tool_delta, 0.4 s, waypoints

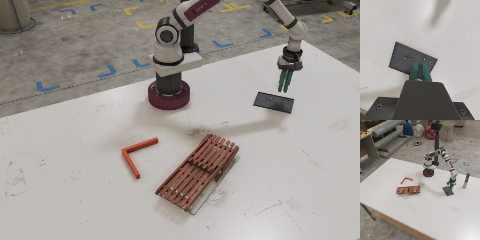R 406 766 1138, -2 100 2, 100 2 -6, 10. Camera 827, 0 63 78, 100 0 0

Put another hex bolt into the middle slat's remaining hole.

R514512515497498485501
